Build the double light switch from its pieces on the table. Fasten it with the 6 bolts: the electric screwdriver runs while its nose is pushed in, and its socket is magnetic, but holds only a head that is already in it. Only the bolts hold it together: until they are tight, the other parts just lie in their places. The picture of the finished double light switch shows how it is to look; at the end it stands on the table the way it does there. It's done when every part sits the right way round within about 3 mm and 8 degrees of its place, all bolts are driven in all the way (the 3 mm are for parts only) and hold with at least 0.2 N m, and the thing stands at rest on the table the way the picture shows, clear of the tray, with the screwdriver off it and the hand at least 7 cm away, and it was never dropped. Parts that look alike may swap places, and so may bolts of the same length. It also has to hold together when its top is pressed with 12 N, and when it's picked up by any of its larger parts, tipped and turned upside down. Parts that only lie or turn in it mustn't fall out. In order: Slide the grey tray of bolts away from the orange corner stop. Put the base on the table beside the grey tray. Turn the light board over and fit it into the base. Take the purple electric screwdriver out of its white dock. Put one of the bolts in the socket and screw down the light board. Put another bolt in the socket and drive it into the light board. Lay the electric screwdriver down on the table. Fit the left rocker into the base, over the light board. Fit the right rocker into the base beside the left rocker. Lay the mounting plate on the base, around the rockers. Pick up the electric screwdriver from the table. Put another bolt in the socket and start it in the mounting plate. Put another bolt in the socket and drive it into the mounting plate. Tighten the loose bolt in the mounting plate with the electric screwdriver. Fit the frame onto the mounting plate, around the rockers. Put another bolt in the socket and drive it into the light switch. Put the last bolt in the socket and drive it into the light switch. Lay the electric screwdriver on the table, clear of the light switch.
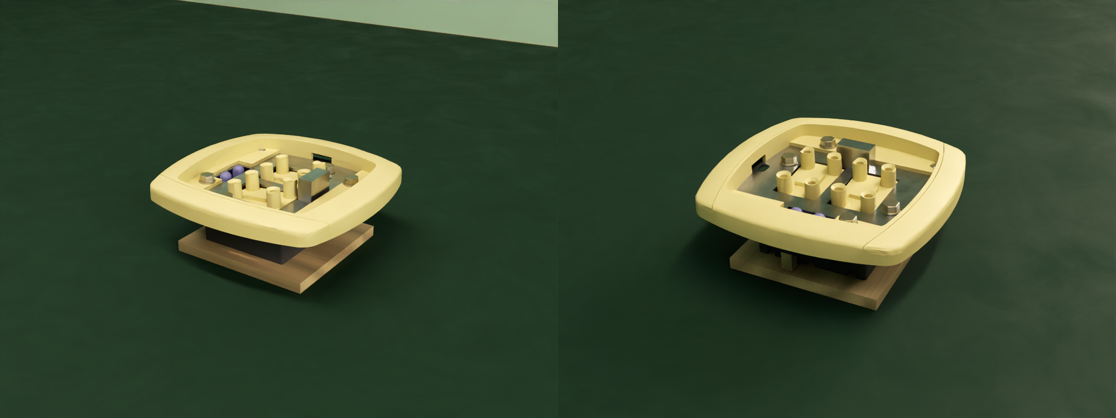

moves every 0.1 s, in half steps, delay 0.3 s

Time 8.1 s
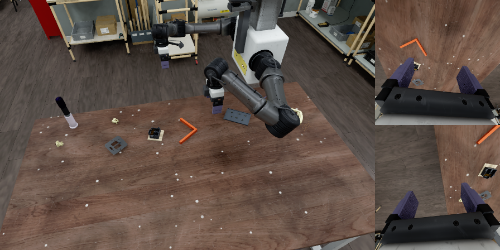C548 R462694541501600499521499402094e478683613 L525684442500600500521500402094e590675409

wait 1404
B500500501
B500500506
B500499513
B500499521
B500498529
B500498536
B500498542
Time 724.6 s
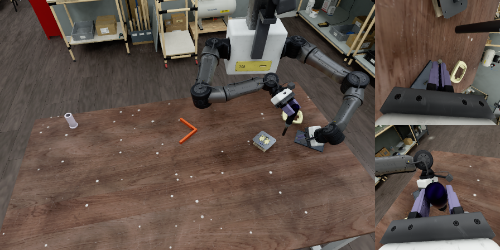C548 R621700449560542432425499434037e514696471 L640746447456574551502444583003e703697489

L472506490484540549500
L472516490484536549500
L473526492484532549500
L473532498485526544500e464536494
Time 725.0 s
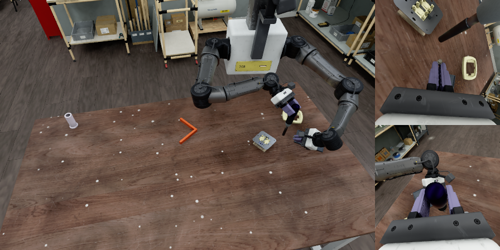C548 R621700449560542432425499434037e514696471 L635747445448563558546463581003e696705486

L471530508488520534500
L471520514492512521500
L475512520495506509500
L480502517
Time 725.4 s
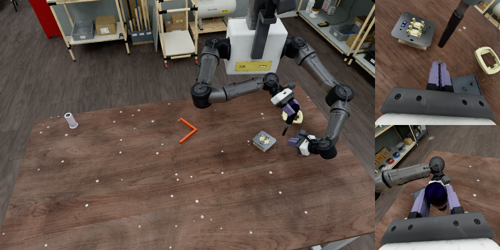C548 R621700449560542432425499434037e513695472 L629753443442551564571492570003e689713485

L490500514
L496500507
hold
hold
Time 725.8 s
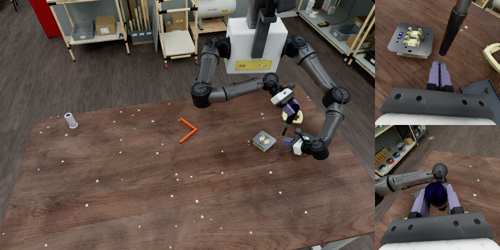C548 R621700449560542432425499434037e513695472 L624755447442549565574499567003e690715486

hold
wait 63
L498496499
L498492501499502502500
L497488503501502502500
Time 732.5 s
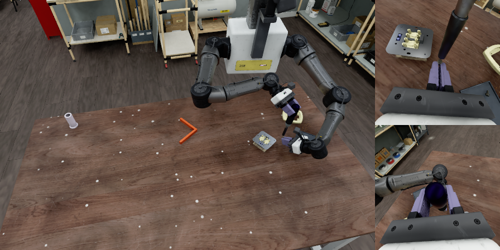C548 R621700449560542432425499434037e513695472 L623755448442549565574499567003e690715486

L497488503
L498490501
L500492500
L500494500
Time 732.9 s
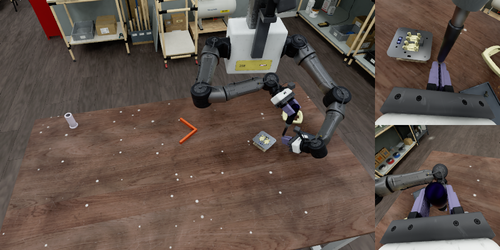C548 R621700449560542432425499434037e513695472 L623753449442548566575499566003e690715486

L500494500
L500492500
L500492500499496502500
L500494500501484502500
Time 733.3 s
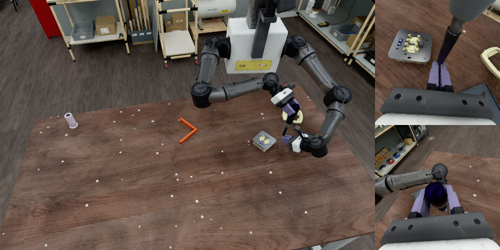C548 R621700449560542432425499434037e513695472 L623752449442548566575499567003e690714486

L502496501502472501500
L503496503502468501500
L504494501499468502500
L502494499499468502500
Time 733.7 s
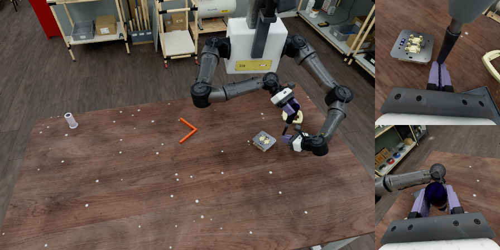C548 R621700449560542432425499434037e513695472 L623752449435548559567499575003e695715489

L501496498501468502500
L501496498501468502500
L500496500499468502500e538494528
L499496502500466500500
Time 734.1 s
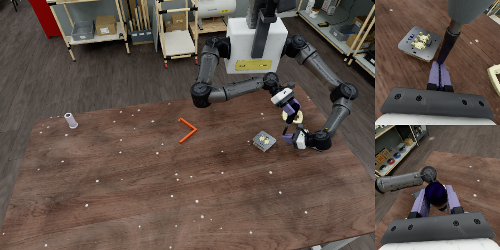C548 R621699449560542432425499434037e513695472 L623751450422548541547500588002e704716495

L499496502502466501500
L501496502501468502500
L503496503499468502500
L503496503499468502500
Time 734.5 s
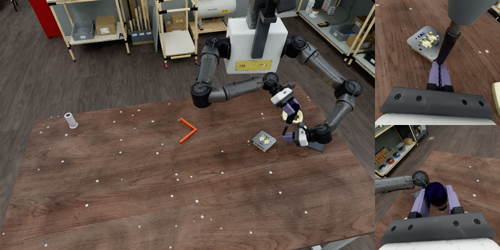C548 R621699449560542432425499434037e513695471 L622751450415548520523499597003e712715502

L504498501499468502500
L502498499500468500500
L501498498500468500500
L498498499500468500500
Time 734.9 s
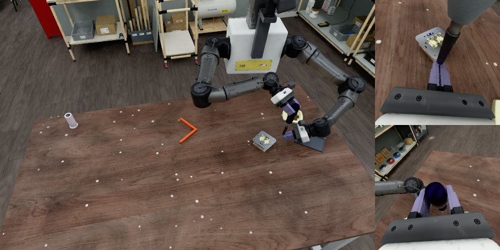C548 R621700449560542432425499434037e513695471 L622751451412548499498500600000e718714508

L498498501499472502500
L499498502499490502500
L500496500499506502500
L500496500499512502500
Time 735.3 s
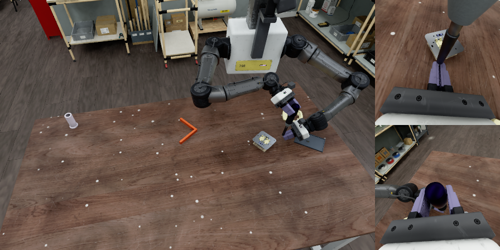C548 R621700449559542432425498434037e513695471 L622751451415548477474500597002e722709510

L500496500499510502500
L500498500500506500500
hold
hold
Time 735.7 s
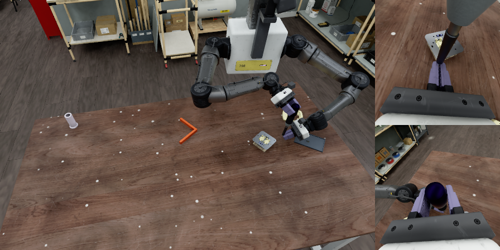C548 R621700449559542431425499434037e513695471 L622751451414547483481500598002e722711511

hold
hold
hold
hold
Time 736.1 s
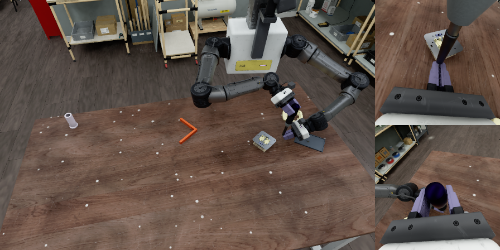C548 R621700449559542432425499434037e513695471 L622751451414548484481500598003e721711510

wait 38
L500498500499498502500
L500500500499494502500
L502504501500492500500
L504508501500490500500
L512512501500490500500
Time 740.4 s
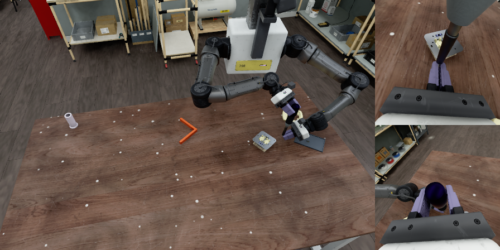C548 R621700449559542432425499434037e513695471 L622751451414547481479500598003e722711511

L519514506500494500500
L529510508
L539502509502498494500
L545494509503500484500e521460514
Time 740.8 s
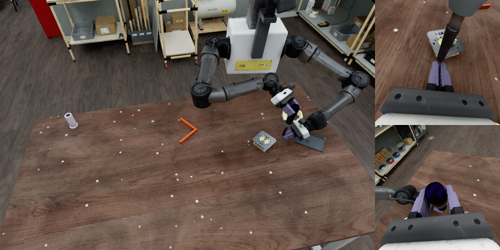C548 R621700449560542432425499434037e513695472 L624753452415547477473500596003e723711513

L548484508506502473500
L550476506510504459500
L553478503514504446500
L553486503516504438500
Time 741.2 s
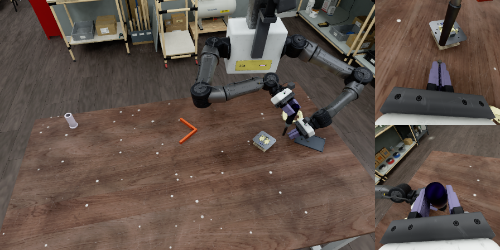C548 R621700449560542432425499434037e513695472 L633752454421557478473501596003e728703516

L556494502515502436500
L558502500515502436500
L560508503515504436500e471456462
L560514503515504436500
